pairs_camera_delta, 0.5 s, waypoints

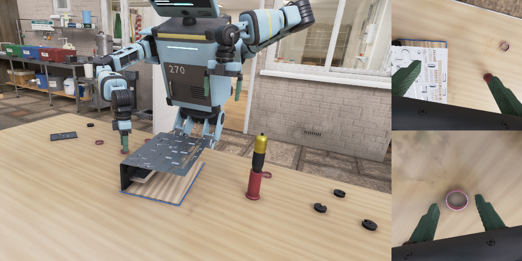R -307 64 1069, -6 94 35, 39 34 -85, 58. L 95 -131 921, -5 94 34, 89 20 -41, 110. Base. Camera 480, 5 -94 -35

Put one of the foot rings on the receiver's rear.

R: position x=-1 y=+17 z=+7 rotation rx=-0.1 ry=+0.0 rz=+0.0 | L: position x=+0 y=+0 z=+0 rotation rx=+0.0 ry=-0.1 rz=+0.0
